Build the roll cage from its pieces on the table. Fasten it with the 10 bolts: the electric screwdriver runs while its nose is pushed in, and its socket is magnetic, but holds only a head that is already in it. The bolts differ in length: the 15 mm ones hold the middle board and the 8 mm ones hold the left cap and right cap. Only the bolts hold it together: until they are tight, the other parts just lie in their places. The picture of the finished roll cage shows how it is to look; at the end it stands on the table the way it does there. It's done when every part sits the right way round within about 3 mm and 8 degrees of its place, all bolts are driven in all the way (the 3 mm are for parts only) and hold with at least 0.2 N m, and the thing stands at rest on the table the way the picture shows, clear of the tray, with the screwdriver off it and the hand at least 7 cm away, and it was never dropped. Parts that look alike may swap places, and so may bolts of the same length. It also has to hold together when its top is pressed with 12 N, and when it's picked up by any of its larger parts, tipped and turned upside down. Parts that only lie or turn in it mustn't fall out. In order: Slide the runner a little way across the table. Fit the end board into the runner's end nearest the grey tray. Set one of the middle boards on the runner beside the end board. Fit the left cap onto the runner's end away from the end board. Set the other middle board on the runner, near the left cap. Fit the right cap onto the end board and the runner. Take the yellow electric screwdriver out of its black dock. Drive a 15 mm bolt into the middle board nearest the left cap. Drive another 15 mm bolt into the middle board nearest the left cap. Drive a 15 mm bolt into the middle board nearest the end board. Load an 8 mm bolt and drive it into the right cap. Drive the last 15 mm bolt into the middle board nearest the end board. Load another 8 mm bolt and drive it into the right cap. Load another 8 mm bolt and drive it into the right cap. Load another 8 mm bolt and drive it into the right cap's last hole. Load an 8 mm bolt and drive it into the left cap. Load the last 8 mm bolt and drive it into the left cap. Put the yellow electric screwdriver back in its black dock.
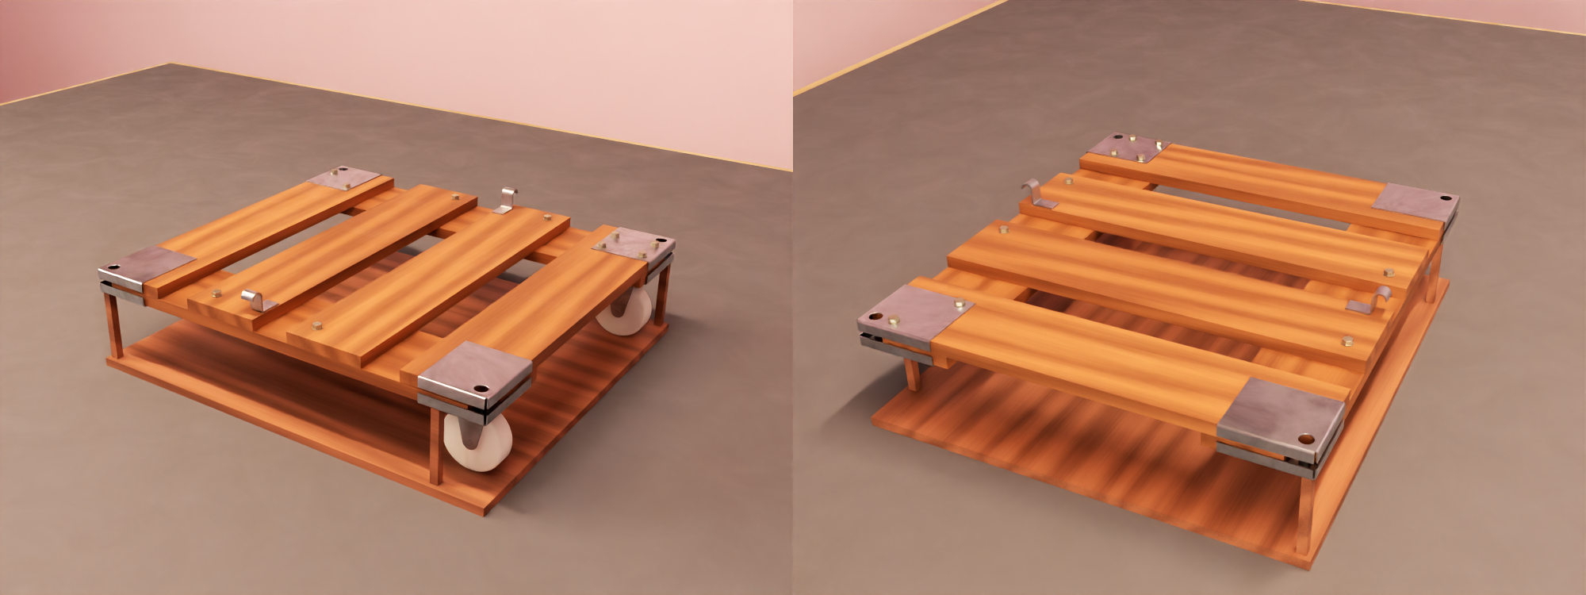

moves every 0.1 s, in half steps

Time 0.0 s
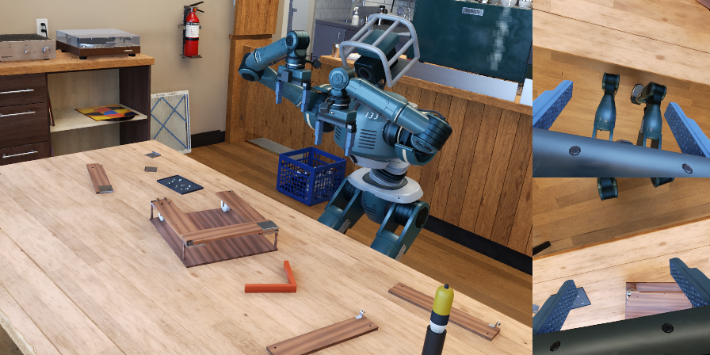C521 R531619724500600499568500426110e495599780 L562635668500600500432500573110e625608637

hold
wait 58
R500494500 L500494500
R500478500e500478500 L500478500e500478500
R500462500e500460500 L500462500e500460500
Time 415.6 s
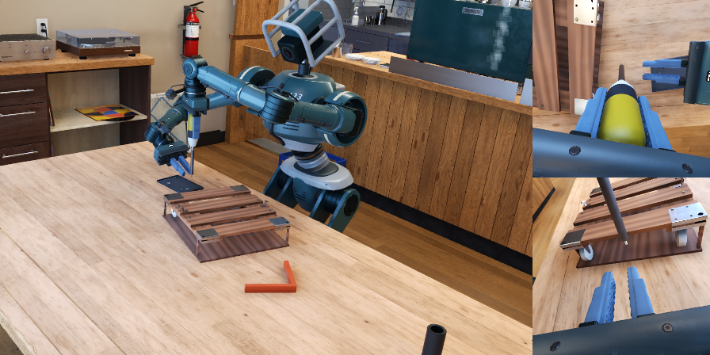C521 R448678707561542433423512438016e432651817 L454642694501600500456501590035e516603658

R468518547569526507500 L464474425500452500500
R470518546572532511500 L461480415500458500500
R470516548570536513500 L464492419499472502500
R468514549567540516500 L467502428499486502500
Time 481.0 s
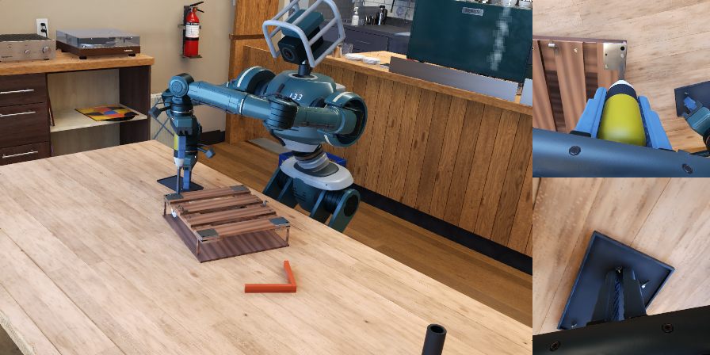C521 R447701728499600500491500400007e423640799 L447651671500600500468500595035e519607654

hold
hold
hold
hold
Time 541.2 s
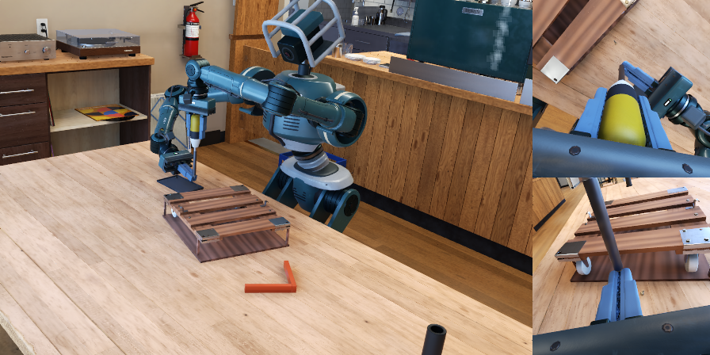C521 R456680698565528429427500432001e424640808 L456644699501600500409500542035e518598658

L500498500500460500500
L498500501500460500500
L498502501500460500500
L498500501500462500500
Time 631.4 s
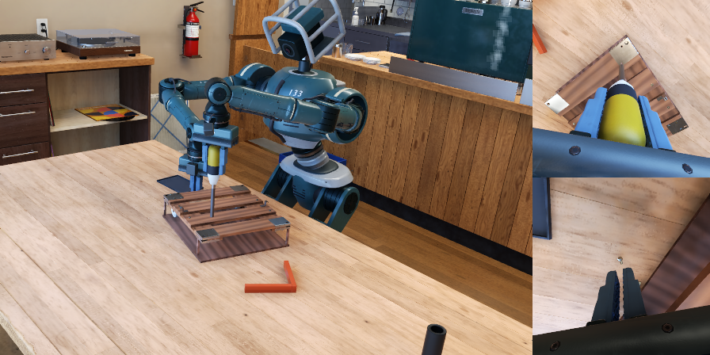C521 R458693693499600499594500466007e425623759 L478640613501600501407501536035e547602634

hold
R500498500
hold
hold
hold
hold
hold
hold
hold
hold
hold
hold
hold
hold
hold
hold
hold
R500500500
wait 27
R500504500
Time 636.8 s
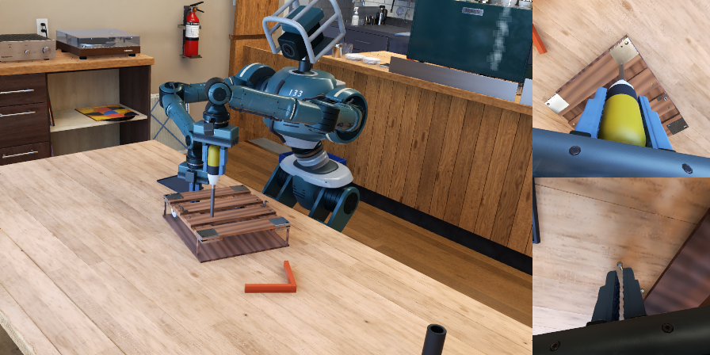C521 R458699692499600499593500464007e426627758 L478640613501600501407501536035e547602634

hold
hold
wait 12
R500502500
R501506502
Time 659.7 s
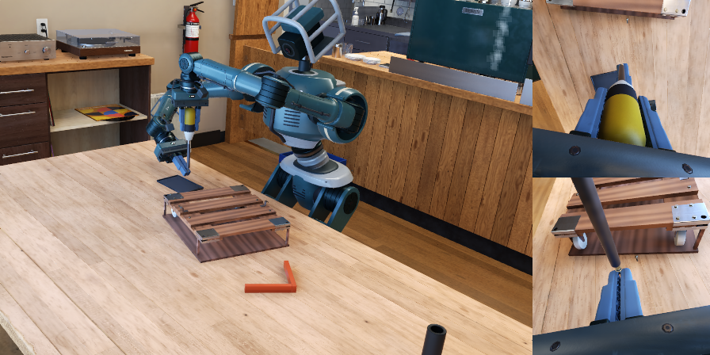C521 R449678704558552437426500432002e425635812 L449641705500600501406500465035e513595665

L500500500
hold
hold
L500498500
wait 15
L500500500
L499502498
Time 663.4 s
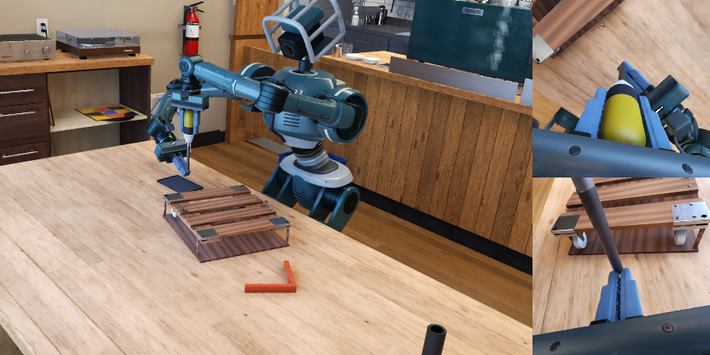C521 R449679704558552437426500432002e425635812 L450642705500600501407500536035e512598664

L500502500499540498500
L500502500500540500500
L502500499500540500500
L502500499500540500500
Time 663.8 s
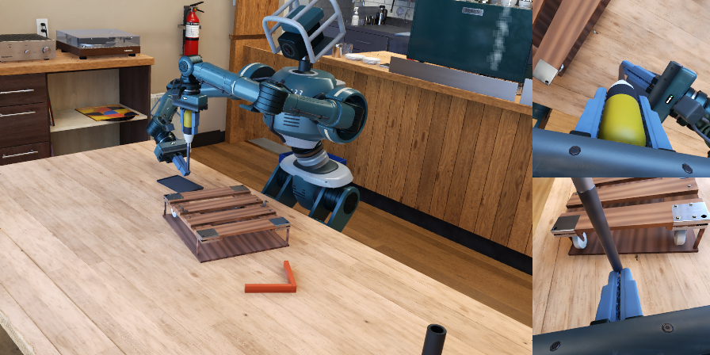C521 R449678704558552437426500432002e425635812 L450642705501600501421500561035e512599665

L500500500500540500500
L500502500500538500500
L500498500501538502500
L502498499501540502500
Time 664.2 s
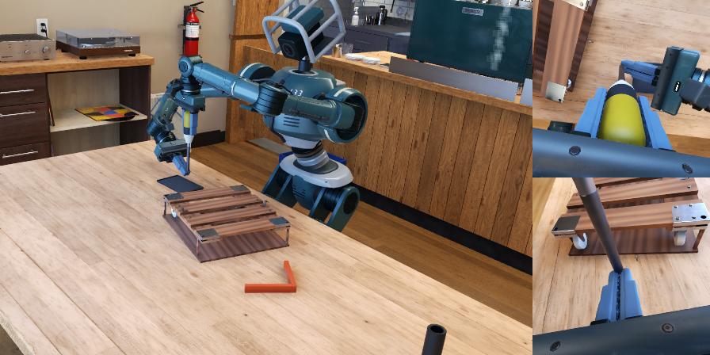C521 R449678704558552437426500432001e425635812 L450643704501600500442500581035e512600665

L500500500500540500500
L500500500500540500500
L500500500500532500500
L500500500500516500500
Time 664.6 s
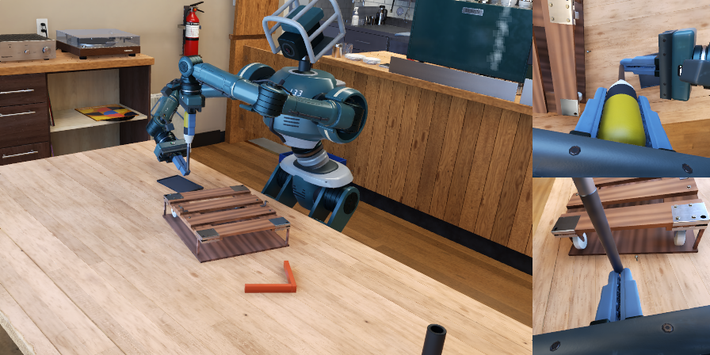C521 R449678704558552437426500432002e425635812 L450643704501600500466500594035e511601664

L500500500500504500500
hold
hold
L500498500e498510499
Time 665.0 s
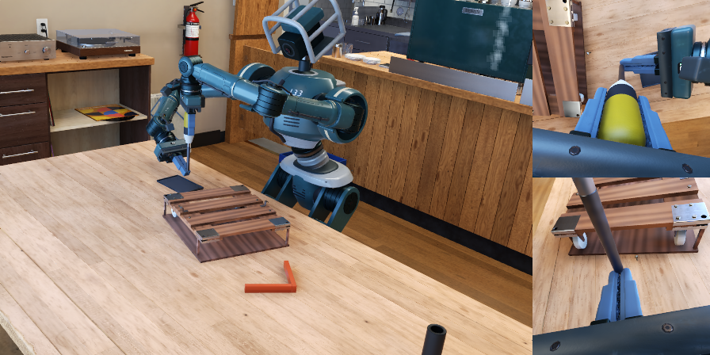C521 R449678704558552437426500432001e425635812 L450643704501600500468500595035e511601665

hold
hold
hold
hold
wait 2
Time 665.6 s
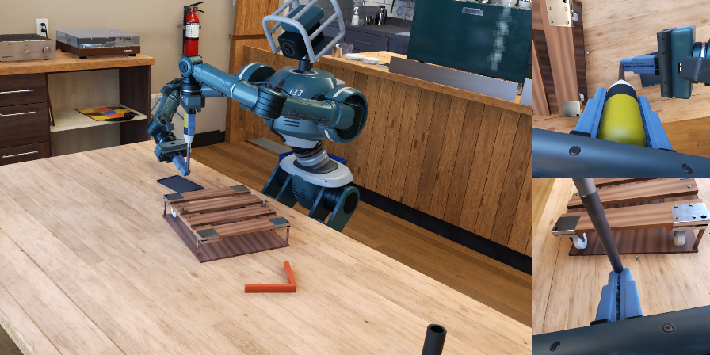C521 R449678704558552437426500432001e425635812 L450643704501600500468500595035e511602664

hold
hold
hold
hold
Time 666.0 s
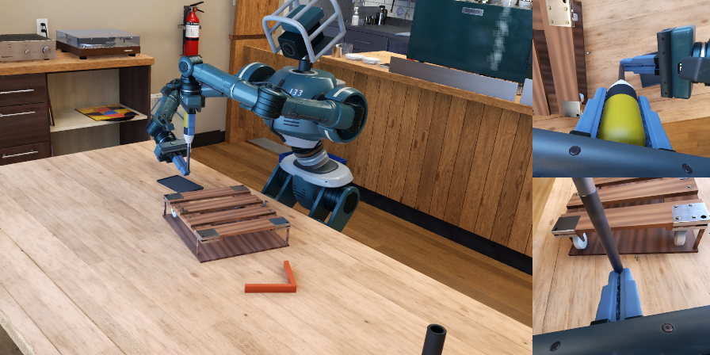C521 R449678704558552437426500432001e425635812 L450643704501600500468500595035e511602664

hold
hold
hold
hold
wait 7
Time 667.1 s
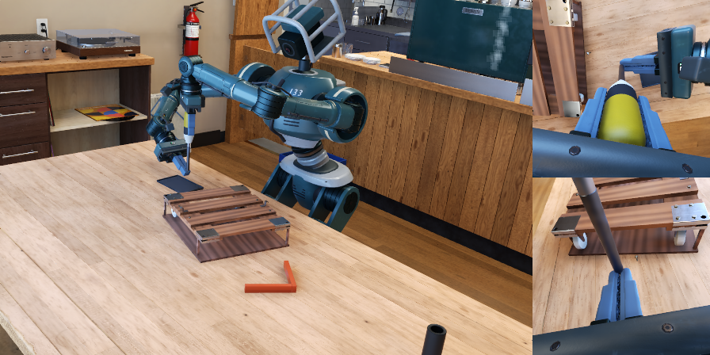C521 R449678704558552437427500432001e425635812 L450643704501600500468500595035e511602664

hold
hold
hold
hold
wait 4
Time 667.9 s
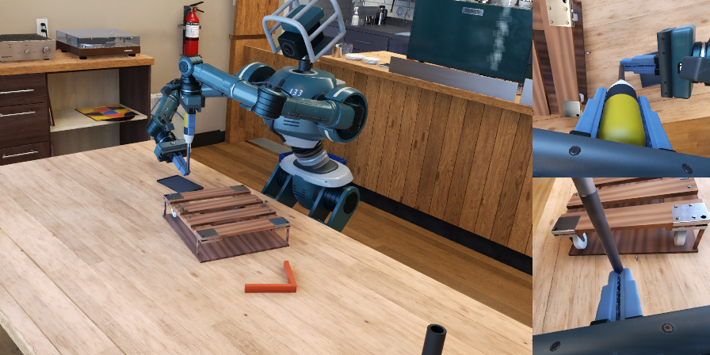C521 R449678704558552437427500432002e425635812 L450643704501600500468500595035e511602664

hold
hold
hold
hold
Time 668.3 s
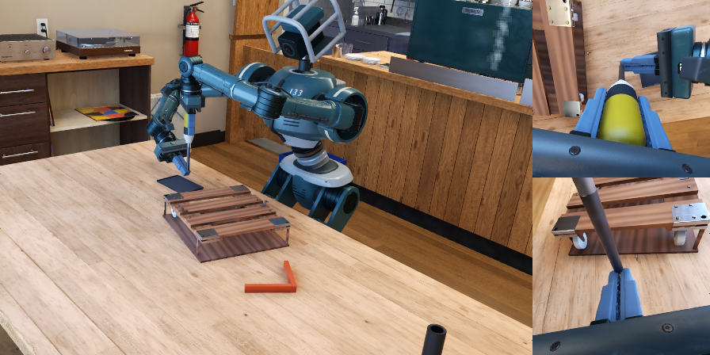C521 R449678704558552437427500432002e425635812 L450643704501600500468500595035e511602664

hold
hold
hold
hold
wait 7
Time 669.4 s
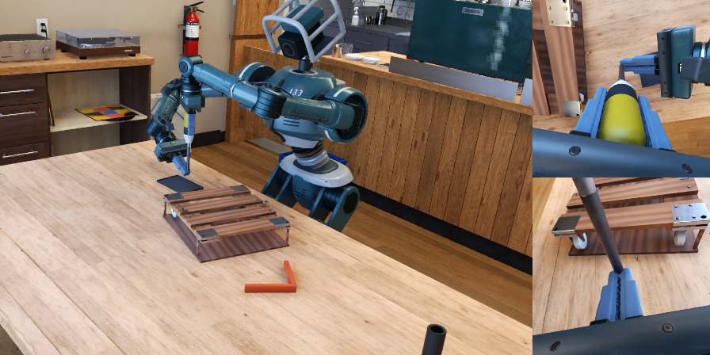C521 R449678704558552437426500432002e425635812 L450643704501600500468500595035e511602664

R500500500500500500515
R500500500500500500511
hold
hold
hold
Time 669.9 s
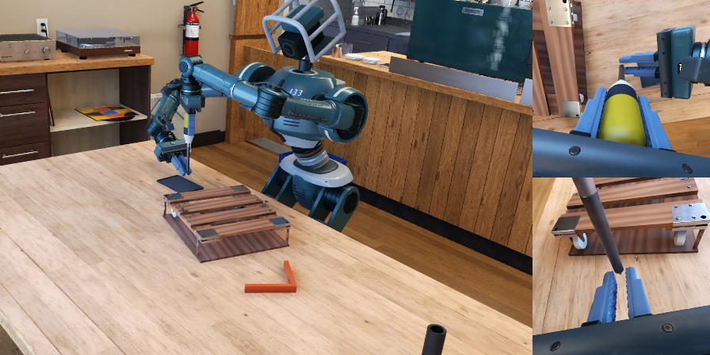C521 R449678704558552437426500432013e425635812 L450643704501600500468500595035e511602664

R497496505
R493492510 L501498498
R487488514505500503500 L504498491500496500500
R485488513510502505500 L507496481500490500500
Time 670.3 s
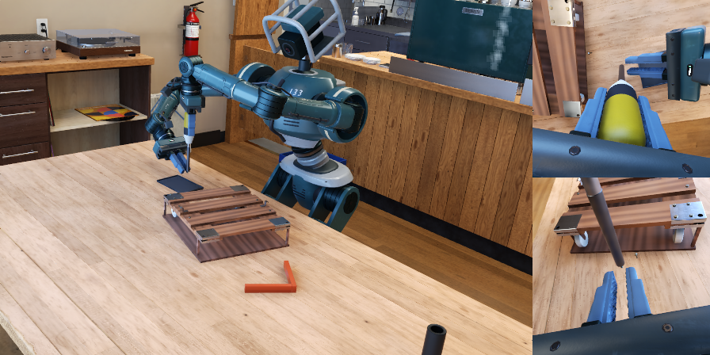C521 R448677706558553438426500432013e426633814 L450643704501600500467500594035e511602664

R491494505520504513500 L514492461500478500500
R499504496533506522500 L518488441500468500500
R510514483544508529500 L523486422500458500500
R516522475551510533500 L528486415500454500500
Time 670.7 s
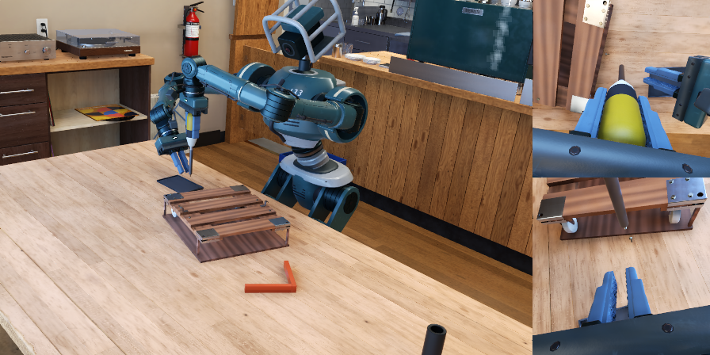C521 R448678705544576452423505437013e423628808 L454641690501600500443500582035e517602656

R520524469555512538500e477452386 L530486408500450500500
R520524467556516542500 L533486405500448500500e556480455
R517522466552516543500e502450354 L534486401498446501500e559476458
R517522466547516541500 L533486399498448501500
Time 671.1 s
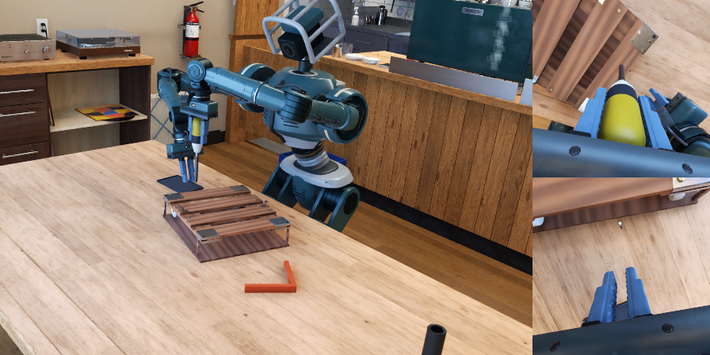C521 R452683698514598484415503447013e420619781 L461638670501600500417500555035e529599646

R517516466536512531500 L533488399500458500500
R518524470525508522500 L532496401500468500500
R518526470514504513500 L530500402500480500500
R520528469506502505500 L529504404500490500500
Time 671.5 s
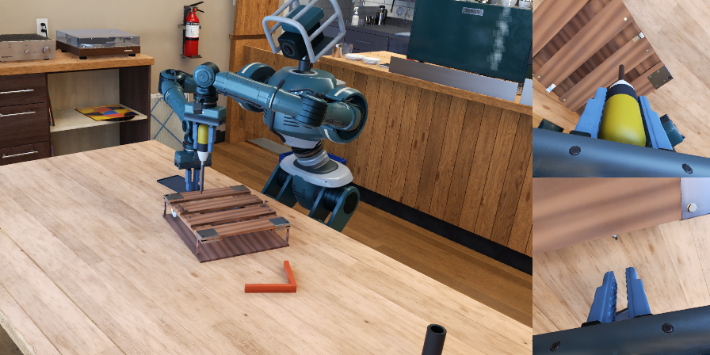C521 R455688691500600500412500452013e425615760 L467638649500600501407500537035e539599639

R518528470 L529506406
R514524475 L528504409
R510516483500500500500 L530502408
R505510490 L530502408
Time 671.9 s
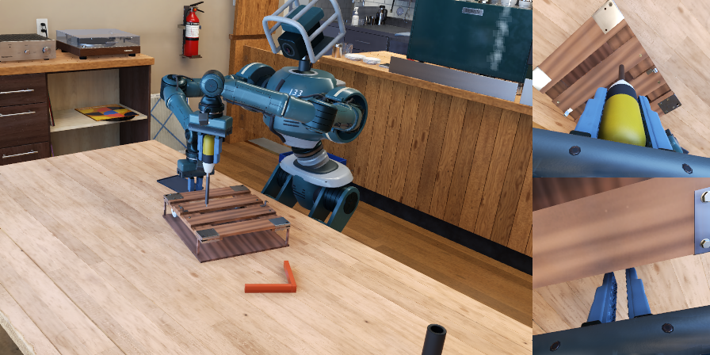C521 R458692686500600500412500452013e428619753 L473639629500600501407500536035e545601635

R503504495 L528502411
L525502422
L517502445
L511502466
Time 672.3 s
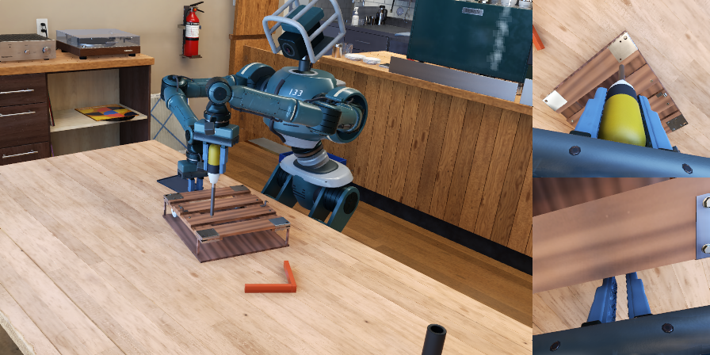C521 R458693686500600500412500452013e429619752 L478640614500600501407500536035e548602634

L502500487
L501498496
hold
hold
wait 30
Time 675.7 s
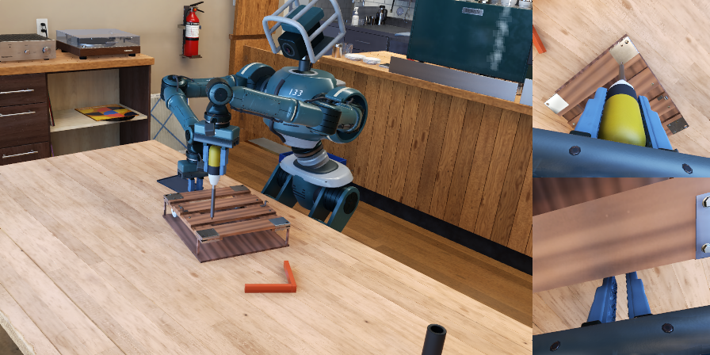C521 R458693686500600500412500452013e428619753 L478640613500600501407500536035e548602634

hold
hold
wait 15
R500502500
R500506500 L498500501
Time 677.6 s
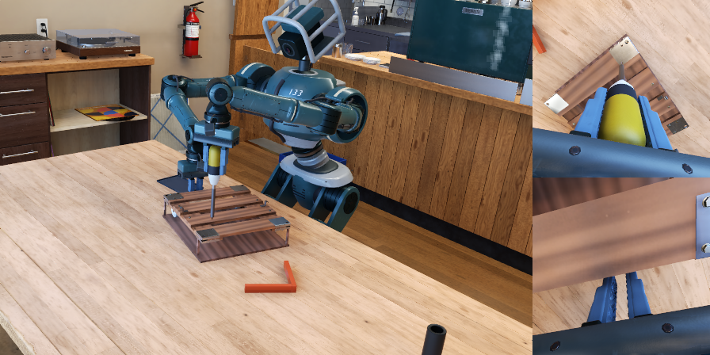C521 R458693686500600500412500452013e428619753 L478640613500600501407500536035e548602634

R502512499 L498508501
R502518499 L501516502
R501522498 L501522502
R501522498 L501524502
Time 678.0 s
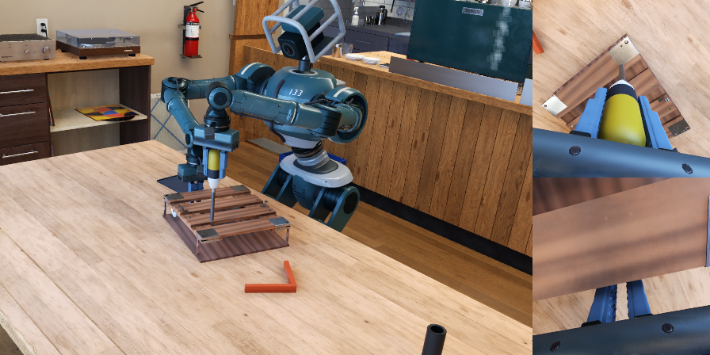C521 R459696685500600500412500452013e429621752 L478643613500600501407500536035e549604633

R501520498 L499520502
R501514498 L501512502
R502508499 L501504502
hold
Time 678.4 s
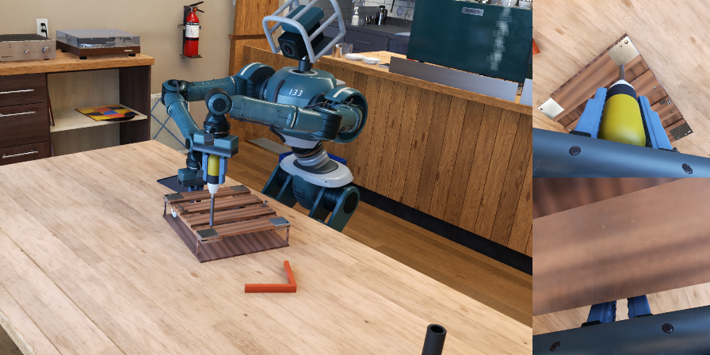C521 R459699685500600500412500452013e429623751 L478647614500600501407500536035e549606633

L500498500
hold
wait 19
R500504500 L502500499
R500508500 L502502499e502494501
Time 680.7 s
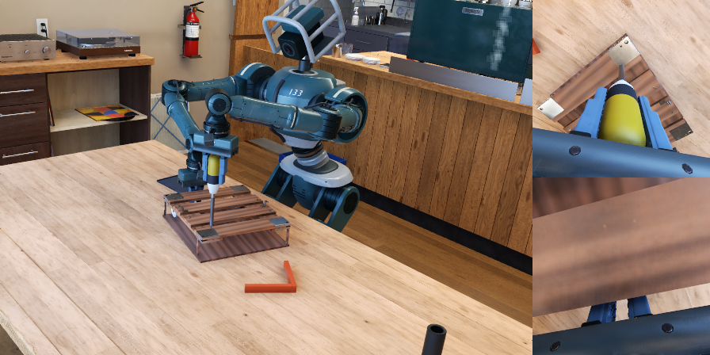C521 R459700685500600500412500452013e429623751 L478647614500600501407500536035e549606633

R500512500 L502504499
R500508500
R500504500 L501500502
hold
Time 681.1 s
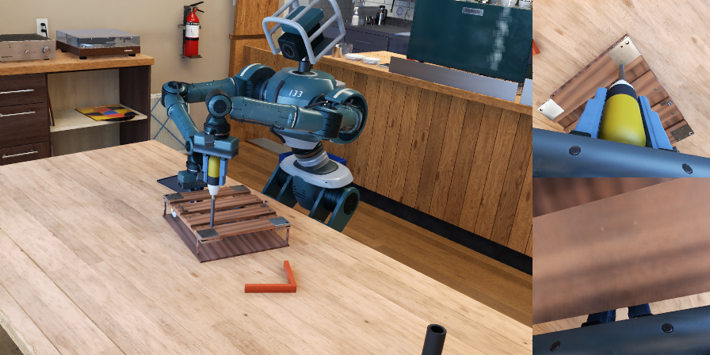C521 R459701685500600500412500452013e430624751 L478648614500600501407500536035e550605633

hold
R502502499500500500487 L498500501
hold
hold
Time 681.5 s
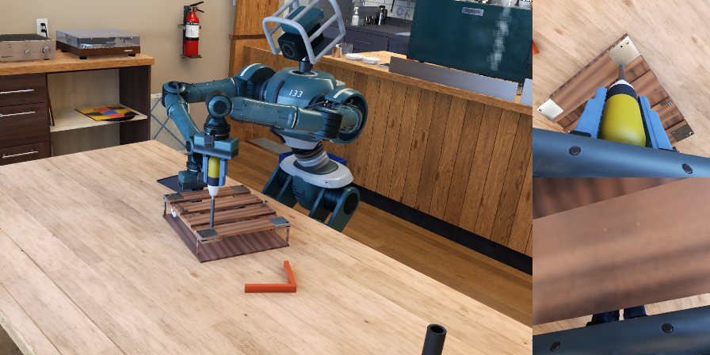C521 R459701685500600500412500452006e430624751 L478648614500600501407500536035e550605633

hold
L500500500
hold
hold
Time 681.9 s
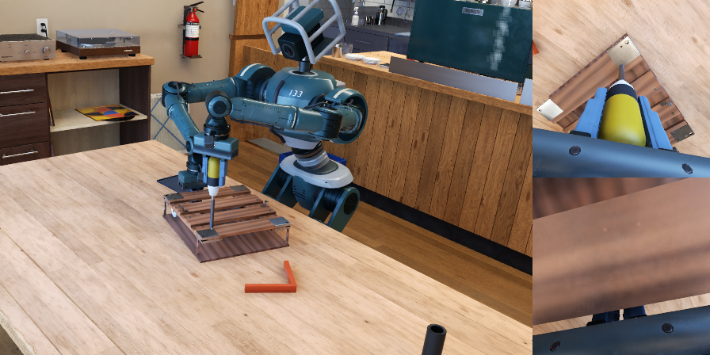C521 R459701685500600500412500452006e430624751 L478648614500600501407500536035e550606633

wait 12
L500500500
L500504500
L502510499
L502512499
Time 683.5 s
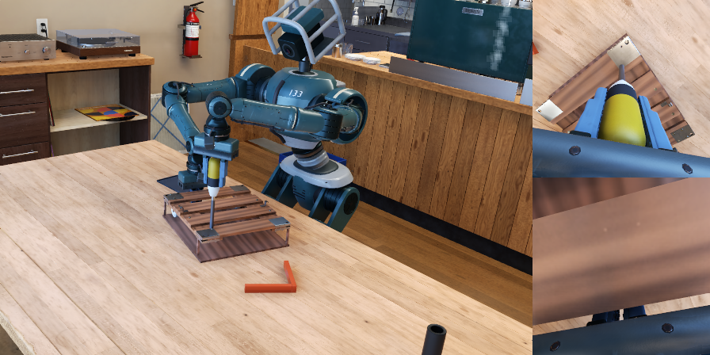C521 R459701685500600500412500452006e430624751 L478649614500600501407500536035e550606633

L499514498499498498500
hold
L499510498499500498500
L503510497
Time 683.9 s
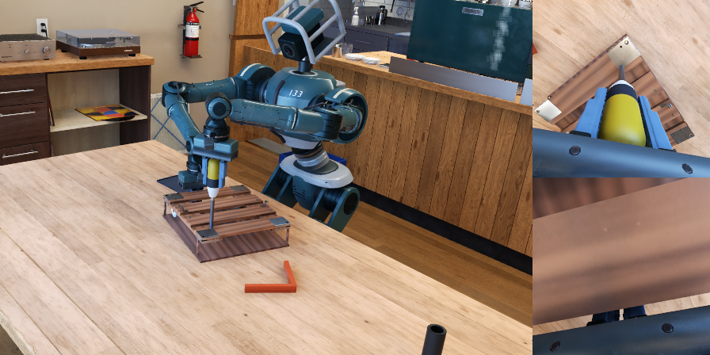C521 R459701685500600500412500452006e430624751 L478650614500600500407500536035e550606633

L503512497
L504512499
hold
L502512501
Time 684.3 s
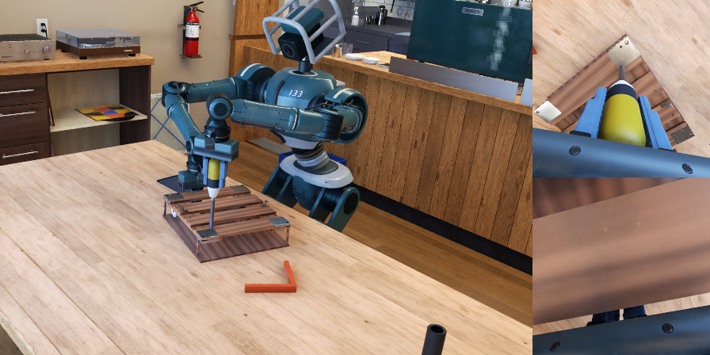C521 R459701685500600500412500452006e430624751 L478650614499600500407499536035e550606632

hold
L500512500
L499512498
L501512498
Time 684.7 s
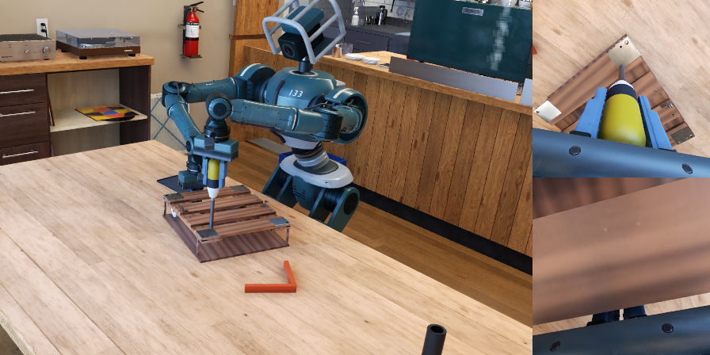C521 R459701685500600500412500452006e430624751 L478650614500600500407500536035e550606632

hold
hold
hold
hold
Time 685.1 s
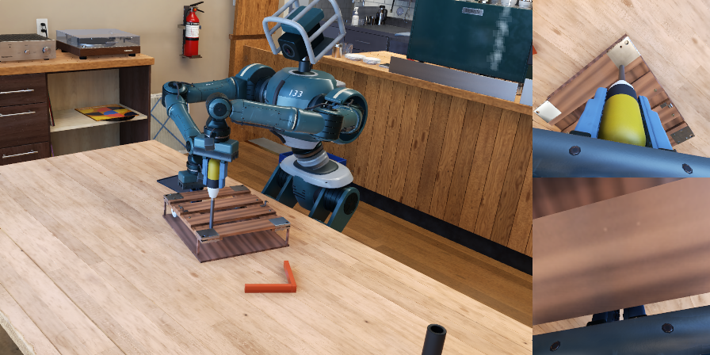C521 R459701685500600500412500452006e430624751 L478650614500600500407500536035e550606632

hold
Le497524497
hold
hold
